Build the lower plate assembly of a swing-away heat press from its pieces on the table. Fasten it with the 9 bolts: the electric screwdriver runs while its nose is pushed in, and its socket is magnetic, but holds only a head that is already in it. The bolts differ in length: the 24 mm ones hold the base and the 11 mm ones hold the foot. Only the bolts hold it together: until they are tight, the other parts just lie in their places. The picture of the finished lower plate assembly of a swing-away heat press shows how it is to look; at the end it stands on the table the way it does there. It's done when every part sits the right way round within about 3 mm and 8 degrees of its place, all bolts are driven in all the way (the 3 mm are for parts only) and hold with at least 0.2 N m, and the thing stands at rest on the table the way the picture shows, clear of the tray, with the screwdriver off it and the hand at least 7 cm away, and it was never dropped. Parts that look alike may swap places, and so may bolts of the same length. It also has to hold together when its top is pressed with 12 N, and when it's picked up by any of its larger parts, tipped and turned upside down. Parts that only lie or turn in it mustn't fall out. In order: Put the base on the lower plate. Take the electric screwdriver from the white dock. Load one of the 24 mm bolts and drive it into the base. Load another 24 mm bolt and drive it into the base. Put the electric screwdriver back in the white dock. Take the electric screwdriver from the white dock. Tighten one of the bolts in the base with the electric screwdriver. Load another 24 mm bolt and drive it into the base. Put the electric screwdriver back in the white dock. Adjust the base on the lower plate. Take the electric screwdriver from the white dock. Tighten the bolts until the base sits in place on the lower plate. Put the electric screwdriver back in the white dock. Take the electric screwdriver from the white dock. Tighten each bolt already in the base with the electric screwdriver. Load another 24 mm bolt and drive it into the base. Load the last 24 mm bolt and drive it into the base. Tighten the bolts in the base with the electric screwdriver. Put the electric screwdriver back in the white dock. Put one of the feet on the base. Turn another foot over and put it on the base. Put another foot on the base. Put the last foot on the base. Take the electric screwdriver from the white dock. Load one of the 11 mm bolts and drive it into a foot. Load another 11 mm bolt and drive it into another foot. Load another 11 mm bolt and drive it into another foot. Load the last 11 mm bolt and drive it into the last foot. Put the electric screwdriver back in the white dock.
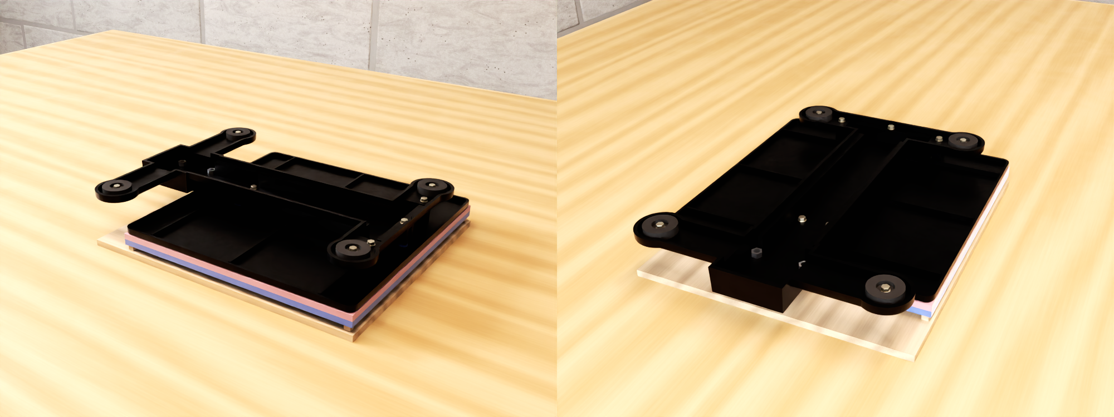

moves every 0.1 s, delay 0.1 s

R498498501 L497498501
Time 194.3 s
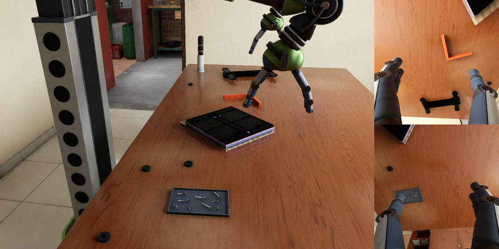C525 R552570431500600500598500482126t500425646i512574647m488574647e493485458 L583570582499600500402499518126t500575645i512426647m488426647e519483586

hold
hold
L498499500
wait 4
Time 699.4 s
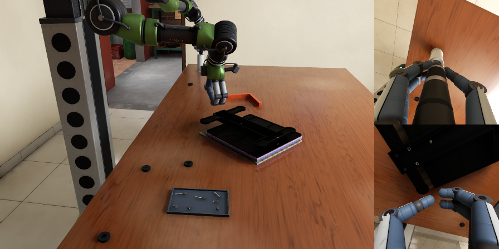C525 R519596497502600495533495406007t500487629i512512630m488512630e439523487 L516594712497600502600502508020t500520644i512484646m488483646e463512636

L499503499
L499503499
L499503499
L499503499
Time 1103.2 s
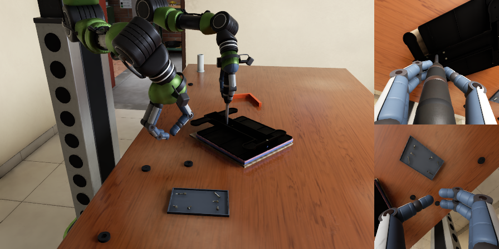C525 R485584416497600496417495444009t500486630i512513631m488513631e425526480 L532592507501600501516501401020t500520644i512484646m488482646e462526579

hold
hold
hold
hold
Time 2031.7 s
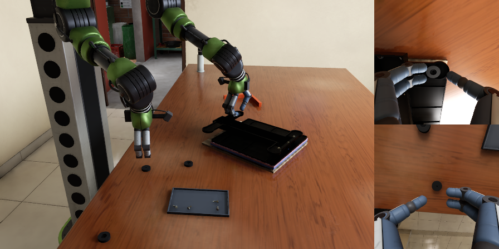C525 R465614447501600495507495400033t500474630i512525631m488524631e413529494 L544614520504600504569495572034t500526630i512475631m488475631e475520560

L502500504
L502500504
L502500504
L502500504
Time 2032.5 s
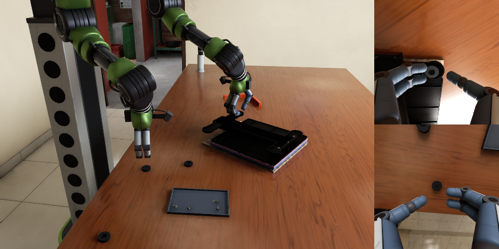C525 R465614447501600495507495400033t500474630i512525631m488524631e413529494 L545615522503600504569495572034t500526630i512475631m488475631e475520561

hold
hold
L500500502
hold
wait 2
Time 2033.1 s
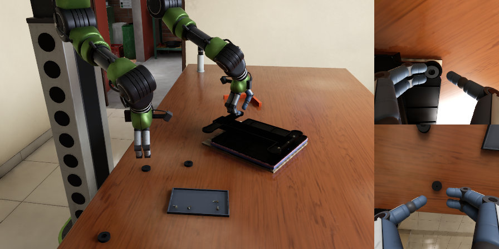C525 R465614447501600495507495400033t500474630i512525631m488524631e413529494 L546615523504600504569495572034t500526630i512475631m488475631e476520561

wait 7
L499499501m500501500
hold
L498497500
L498495499
L498492499
L498488499
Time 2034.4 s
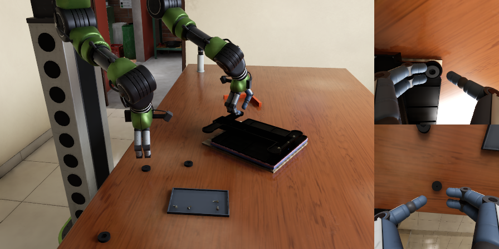C525 R465614447501600495507495400033t500474630i512525631m488524631e413529494 L546613523504600504569494572034t500526630i512475631m488475631e475521561

L497482499
L496478498
L496477498
L497480498m500499500
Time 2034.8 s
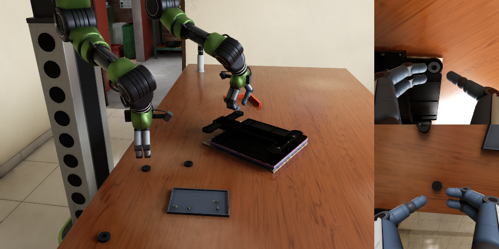C525 R465614447501600495507495400033t500474630i512525631m488524631e413529494 L545609522504600504569494572034t500526630i512475631m488475631e473522563

L498487500
hold
hold
hold
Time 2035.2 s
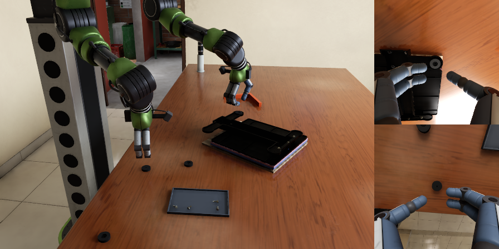C525 R465614447501600495507495400033t500474630i512525631m488524631e413529494 L544605522504600504569494572034t500526630i512475631m488475631e471523564

hold
hold
L499499500
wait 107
R499500501
R499503501
R499507500
R500513500
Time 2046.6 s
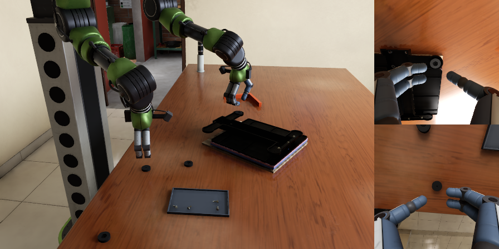C525 R465614447501600495507495400033t500474630i512525631m488524631e414529494 L544605521504600504569494572034t500526630i512475631m488475631e471523564

R500518499
R500521499
R499521498
R499517499
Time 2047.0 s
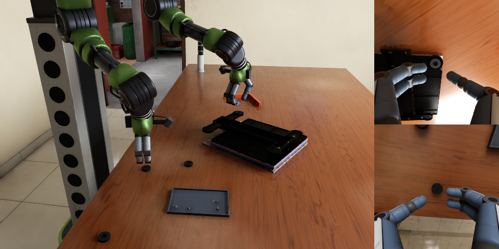C525 R465620446501600495507495400033t500474630i512525631m488524631e415529492 L544605521504600504569494572034t500526630i512475631m488475631e471523564

R499512500
hold
hold
hold
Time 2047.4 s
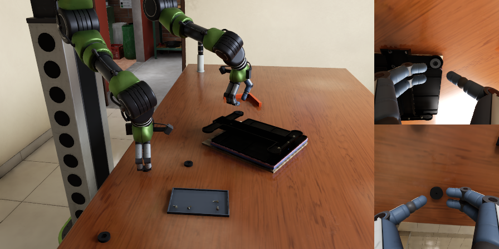C525 R465624446501600495507495400033t500474630i512525631m488524631e416529491 L544605521504600504569494572034t500526630i512475631m488475631e471523564

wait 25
R500501500
R500504501
R500506501
R500506501
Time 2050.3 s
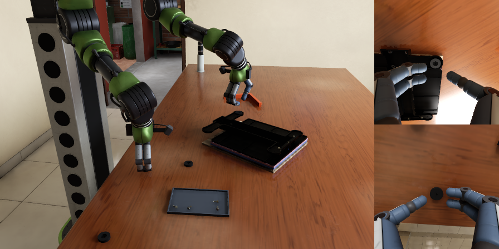C525 R465624446501600495507495400033t500474630i512525631m488524631e417529490 L544605521504600504569494572034t500526630i512475631m488475631e471523564

R499505501
R499504501
R499503501
R499503501
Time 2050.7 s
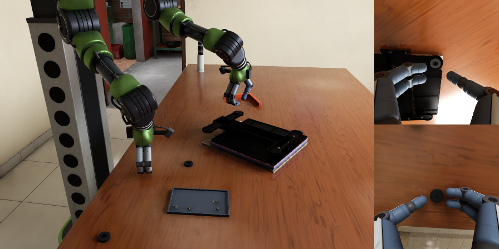C525 R465626446501600495507495400033t500474630i512525631m488524631e417529490 L544605521504600504569494572034t500526630i512475631m488475631e471523564

R499503501
hold
R499499501
hold
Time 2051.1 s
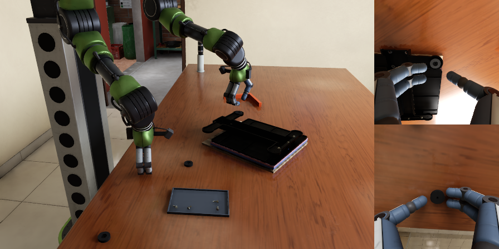C525 R465627446501600495507495400033t500474629i512525631m488524631e417529490 L544605521504600504569495572034t500526630i512475631m488475631e471523564

hold
Rt500499500
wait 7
Rt500505500i500495500m500494500
hold
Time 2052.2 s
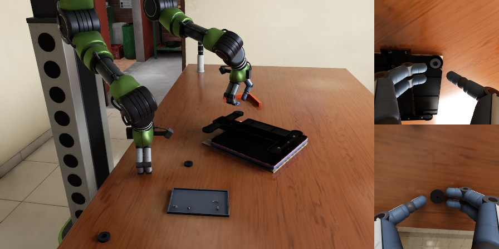C525 R465627446501600495507495400032t500474629i512524631m488524631e417529490 L544605521504600504569494572034t500526630i512475631m488475631e471523564

Rt500505500i500495500
Rt500505500i500495500m500494500
R499499500t500505500i500495500m500494500
R499498500t500505500i500495500m500494500
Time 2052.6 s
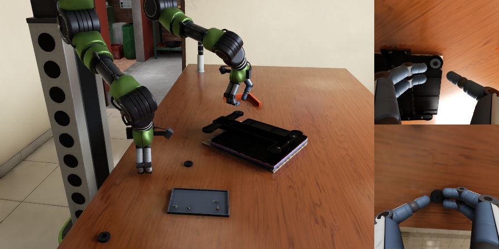C525 R465627446501600495507495400019t500481630i512518631m488516631e417529490 L544605521504600504569494572034t500526630i512475631m488475631e471523564

Rt500501500i500494500m500499499
Rt500502498i500498498m500498498
R499498501t500504497i500497497m500497497
Rt500506497i500496497m500496498
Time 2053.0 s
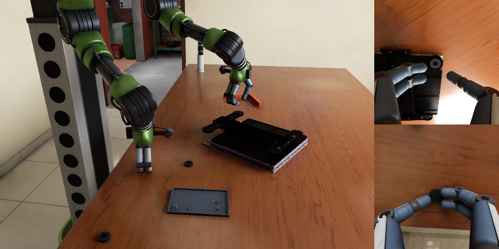C525 R465626446501600495507495400016t500482629i512516631m488515630e417529490 L544605521504600504569494572034t500526630i512475631m488475631e471523564

R500498501t500504498i500497498
Rt500504498m500496498
Rt500505498i500497498
hold
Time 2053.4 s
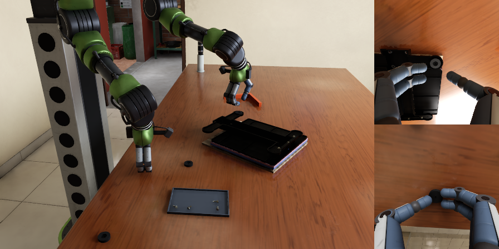C525 R465626446501600495507495400015t500483628i512515630m488514630e417529490 L544605521504600504569494572034t500526630i512475631m488475631e471523564

hold
Ri500497499
hold
hold
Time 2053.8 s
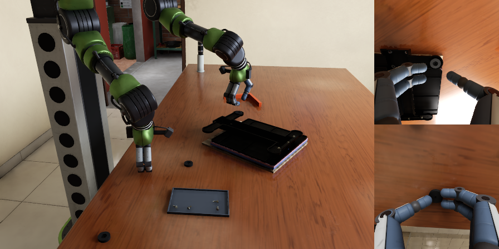C525 R465626446501600495507495400015t500483629i512515630m488514630e417529490 L544605521504600504569494572034t500526630i512475631m488475631e471523564

hold
R499499501
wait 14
Rt500505497
hold
hold
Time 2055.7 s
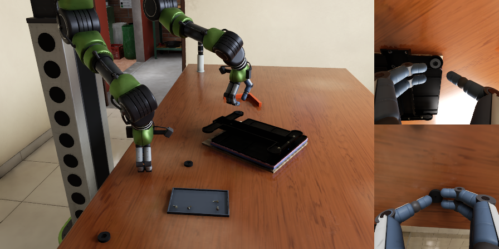C525 R465626446501600495507495400015t500483629i512515630m488514630e417529490 L544605521504600504569494572034t500526630i512475631m488475631e471523564

hold
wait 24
R499497500 L499497501
R499493500i500497499 L499493501
R500488501 L499488502499500501500
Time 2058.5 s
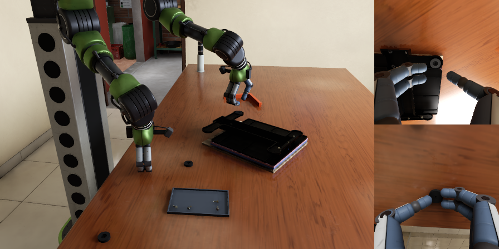C525 R465625446501600495507495400015t500483628i512515630m488515630e417529490 L544604521504600504569494572034t500526630i512475631m488475631e471523564

R502483504501499498500 L498483504497500503500
R507479510502497495500 L497478508494499508500
R513477517503494491500m500496499 L496475513490499512500
R521477527504491486500 L494473519485499518500
